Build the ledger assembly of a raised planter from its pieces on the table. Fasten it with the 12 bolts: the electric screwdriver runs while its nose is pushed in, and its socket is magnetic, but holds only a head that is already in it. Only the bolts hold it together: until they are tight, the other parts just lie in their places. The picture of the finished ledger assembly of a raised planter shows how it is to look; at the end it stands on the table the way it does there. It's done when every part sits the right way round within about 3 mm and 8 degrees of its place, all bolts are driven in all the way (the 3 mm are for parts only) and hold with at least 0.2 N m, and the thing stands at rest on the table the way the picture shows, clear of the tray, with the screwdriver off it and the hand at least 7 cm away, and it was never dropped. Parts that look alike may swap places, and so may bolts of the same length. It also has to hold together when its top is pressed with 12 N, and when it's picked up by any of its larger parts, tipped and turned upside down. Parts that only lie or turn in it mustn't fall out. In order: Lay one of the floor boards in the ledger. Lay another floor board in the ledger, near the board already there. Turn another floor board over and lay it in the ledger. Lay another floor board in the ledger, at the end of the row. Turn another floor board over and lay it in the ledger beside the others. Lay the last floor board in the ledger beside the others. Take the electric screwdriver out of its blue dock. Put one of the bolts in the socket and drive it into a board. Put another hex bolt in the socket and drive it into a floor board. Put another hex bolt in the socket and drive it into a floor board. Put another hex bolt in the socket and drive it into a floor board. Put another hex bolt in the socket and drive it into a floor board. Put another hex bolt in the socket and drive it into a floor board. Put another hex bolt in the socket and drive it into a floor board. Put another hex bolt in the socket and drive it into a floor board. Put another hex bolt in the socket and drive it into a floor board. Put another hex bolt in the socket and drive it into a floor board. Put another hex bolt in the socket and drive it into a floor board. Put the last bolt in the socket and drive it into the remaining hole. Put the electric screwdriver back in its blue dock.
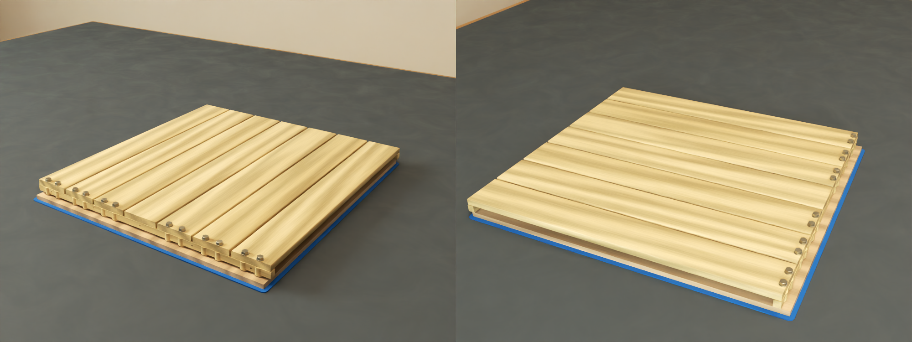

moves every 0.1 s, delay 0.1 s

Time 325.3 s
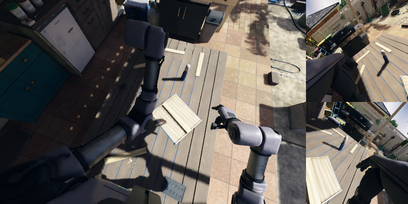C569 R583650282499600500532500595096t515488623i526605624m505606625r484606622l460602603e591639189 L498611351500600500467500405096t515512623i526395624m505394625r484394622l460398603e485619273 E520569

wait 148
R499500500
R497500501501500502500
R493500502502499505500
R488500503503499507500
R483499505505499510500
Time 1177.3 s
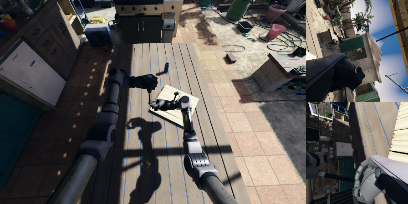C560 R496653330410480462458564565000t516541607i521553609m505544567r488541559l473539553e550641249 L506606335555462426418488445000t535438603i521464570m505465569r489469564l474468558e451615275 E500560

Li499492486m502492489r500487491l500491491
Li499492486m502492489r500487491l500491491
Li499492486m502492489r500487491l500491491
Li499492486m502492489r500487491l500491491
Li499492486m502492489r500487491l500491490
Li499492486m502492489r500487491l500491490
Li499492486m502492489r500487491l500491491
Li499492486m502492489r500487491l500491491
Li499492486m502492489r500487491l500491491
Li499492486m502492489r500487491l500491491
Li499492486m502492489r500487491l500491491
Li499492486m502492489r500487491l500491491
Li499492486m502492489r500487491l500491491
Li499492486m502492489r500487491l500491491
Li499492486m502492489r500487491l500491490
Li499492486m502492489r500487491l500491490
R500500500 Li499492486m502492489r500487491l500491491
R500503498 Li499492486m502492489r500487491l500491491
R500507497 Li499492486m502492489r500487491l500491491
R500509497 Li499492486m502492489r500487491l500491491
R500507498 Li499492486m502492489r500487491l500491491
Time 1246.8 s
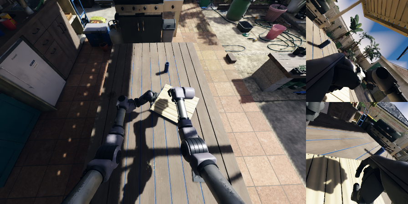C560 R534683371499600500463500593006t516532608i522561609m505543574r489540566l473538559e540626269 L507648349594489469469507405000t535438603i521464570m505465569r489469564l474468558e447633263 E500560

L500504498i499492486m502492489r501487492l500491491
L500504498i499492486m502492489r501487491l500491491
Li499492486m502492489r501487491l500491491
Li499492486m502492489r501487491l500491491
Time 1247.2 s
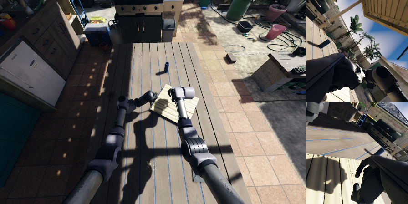C560 R534683371499600500463500593006t516532608i522561609m505543574r489540566l473538559e540626270 L507649349594490469469507405000t535438603i521464570m505465569r489469564l474468558e447633263 E500560

Li499492486m502492489r501487491l500491491
Li499492486m502492489r501487491l500491491
Li499492486m502492489r501487491l500491491
L499504499i499492486m502492489r501487491l500491491
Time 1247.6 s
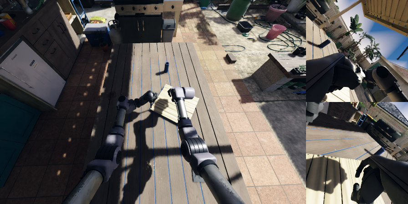C560 R534683371499600500463500593006t516532608i522561609m505543574r489540566l473538559e540626269 L507649349594490469469507405000t535438603i521464570m505465569r489469564l474468558e447633263 E500560

Li499492486m502492489r501487492l500491491
Li499492486m502492489r501487492l500491491
Li499492486m502492489r501487492l500491491
Li499492486m502492489r501487491l500491491
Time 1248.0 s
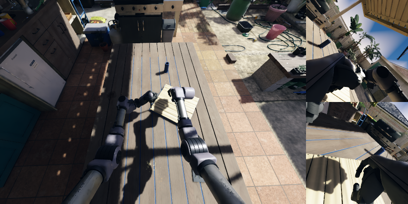C560 R534683371499600500463500593006t516532608i522561609m505543574r489540566l473538559e540626269 L507649349594490469469507405000t535438603i521464570m505465569r489468564l474468558e447633263 E500560

Li499492486m502492489r501487491l500491491
Li499492486m502492489r501487491l500491491
Li499492486m502492489r501487491l500491491
Li499492486m502492489r501487491l500491491
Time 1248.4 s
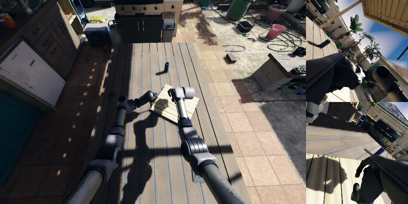C560 R534683371499600500463500593006t516532608i522561609m505543574r489540566l473538559e540626269 L507649349594490469469507405000t535438603i521464570m505465569r489469564l474468558e447633263 E500560

Li499492486m502492489r501487491l500491491
L499504499i499492486m502492489r501487491l500491491
Li499492487m502492489r501487492l500491491
Li499492487m502492489r501487492l500491491
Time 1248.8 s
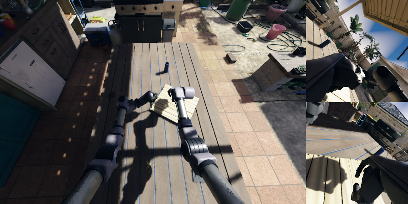C560 R534683371499600500463500593006t516532608i522561609m505543574r489540566l473538559e540626269 L507649349594490469469507405000t535438603i521464570m505465569r489469564l474468558e447633263 E500560

Li499492486m502492489r501487492l500491491
Li499492486m502492489r501487491l500491491
Li499492486m502492489r501488491l500491491
Li499492486m502492489r501488491l500491491
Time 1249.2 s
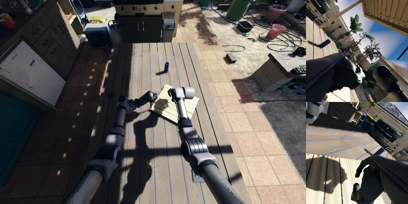C560 R534683371499600500463500593006t516532608i522561609m505543574r489540566l473538559e540626269 L507650349594490469469507405000t535438603i521464570m505465569r489469564l474468558e447633263 E500560

Li499492486m502492489r501487491l500491491
Li499492486m502492489r501487492l500491491
L499503498i499492486m502492489r501487492l500491491
Li499492486m502492489r501487491l500491491
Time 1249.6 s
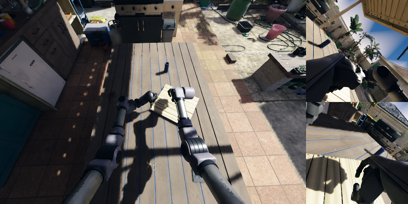C560 R534683371499600500463500593006t516532608i522561609m505543574r489540566l473538559e540626269 L507650349594490469469507405000t535438603i521464570m505465569r489469564l474468558e447633263 E500560

L499504499i499492486m502492489r501487491l500491491
Li499492486m502492489r501487491l500491491
Li499492486m502492489r501487491l500491491
Li499492486m502492489r501487491l500491491
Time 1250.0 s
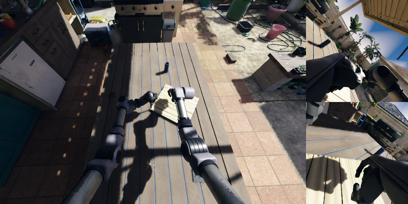C560 R534683371499600500463500593006t516532608i522561609m505543574r489540566l473538559e540626269 L507650349594490469469507405000t535438603i521464570m505465569r489469564l474468558e447633264 E500560

Li499492486m502492489r501487491l500491491
Li499492486m502492489r501487492l500491491
Li499492486m502492489r501487492l500491491
L499504499i499492486m502492489r501487492l500491491
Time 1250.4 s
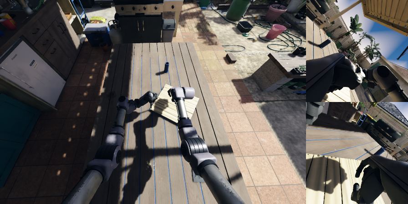C560 R534683371499600500463500593006t516532608i522561609m505543574r489540566l473538559e540626269 L507650349594490469469507405000t535438603i521464570m505465569r489468564l474468558e447633264 E500560

Li499492486m502492489r501487491l500491491
Li499492486m502492489r501488491l500491491
Li499492486m502492489r501488491l500491491
Li499492486m502492489r501488491l500491491
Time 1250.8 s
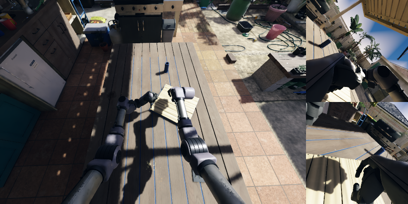C560 R534683371499600500463500593006t516532608i522561609m505543574r489540566l473538559e540626269 L507650349594490469469507405000t535438603i521464570m505465569r489469564l474468558e447633264 E500560

Li499492486m502492489r501488491l500491491
Li499492486m502492489r501488491l500491491
Li499492486m502492489r501488491l500491491
Li499492486m502492489r501488491l500491491
Li499492486m502492489r501488491l500491491
Li499492486m502492489r501488491l500491491
Li499492486m502492489r501488491l500491491
Li499492486m502492489r501487491l500491491
Li499492486m502492489r501487491l500491491
Li499492486m502492489r501487491l500491491
Li499492486m502492489r501488491l500491491
Li499492486m502492489r501488491l500491491
Li499492486m502492489r501488491l500492491
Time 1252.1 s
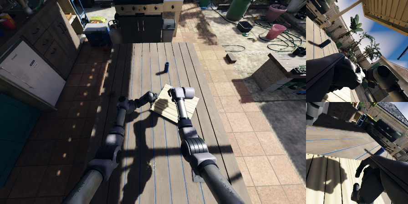C560 R534683371499600500463500593006t516532608i522561609m505543574r489540566l473538559e540626269 L507650349594490469469507405000t535438603i521464570m505465569r489469564l474468558e447633264 E500560

Li499492486m502492489r501487491l500492491
Li499492486m502492488r501487491l500492491
Li499492486m502492488r501487491l500491491
Li499492486m502492488r501487491l500491491
Li499492486m502492489r501487491l500491491
Li499492486m502492489r501487491l500492491
Li499492486m502492489r501487491l500492491
Li499492486m502492489r501487491l500492491
Li499492486m502492489r501487491l500491491
Li499492486m502492489r501487491l500491491
Li499492486m502492489r501487491l500492490
Li499492486m502492488r501487491l500492490
Li499492486m502492488r501487491l500492491
Li499492486m502492489r501487492l500491491
Li499492486m502492489r501487492l500491491
Li499492486m502492489r501487492l500491491
Li499492486m502492489r501487491l500491491
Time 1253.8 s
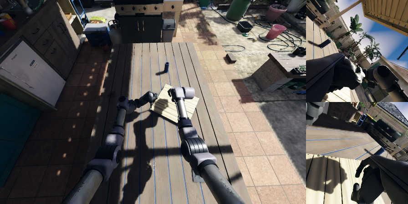C560 R534683371499600500463500593006t516532608i522561609m505543574r489540566l473538559e540626269 L507650349594490469469507405000t535438603i521464570m505465569r489468564l474468557e447633264 E500560

Li499492486m502492489r501488491l500491491
R500498500 L499500499i499492486m502492489r501488491l500491491
R500492500e500491500 L499494499i499492486m502492489r501487491l500491491e499490501
R500483500e500482500 L499486499i499492486m502492489r501487492l500491491e498480502
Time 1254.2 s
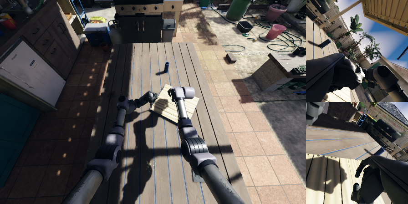C560 R534682371499600499463500593006t516532608i522561609m505543574r489540566l473538559e540626270 L507650349594490469469507405000t535438603i521464570m505465569r489469564l474468557e447633264 E500560

R499477500e500475500 L499477500i499492486m502492489r501487492l500492491e499474502
R500476500e500474500 L500474500i499492486m502492489r501487492l500492491e500474500
R500477500e500475500 L500476500i499492486m502492489r501487491l500492491e500475500
R500482500e500479500 L500481500i499492486m502492489r501488491l500491491e500478500
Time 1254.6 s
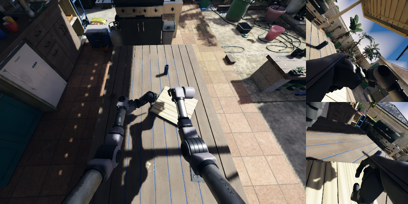C560 R538684363499600499462500592006t516532608i522561609m505543574r489540566l473538559e545629262 L511652340594489469470507405000t535438603i521464570m505465569r489468564l474468558e452635256 E500560

R500490500 L500488500i499492486m502492489r501488491l500491491
Li499492486m502492489r501487491l500491491
Li499492486m502492489r501487492l500492491
R500499500 Li499492486m502492489r501487492l500492491
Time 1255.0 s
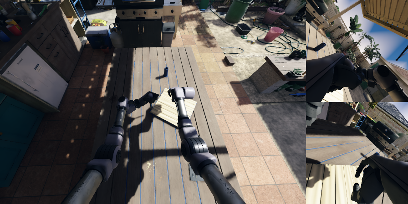C560 R537684365499600499463500593006t516532608i522561609m505543574r489540566l473538559e543628264 L510652343594489469469507405000t535438603i521464570m505465569r489469564l474468557e450634258 E500560

Li499492486m502492489r501487492l500492491
Li499492486m502492489r501487491l500491491
L500500500i499492486m502492489r501487491l500491491
Li499492486m502492489r501488491l500492491
Li499492486m502492489r501487491l500492491
Li499492486m502492489r501487491l500492491
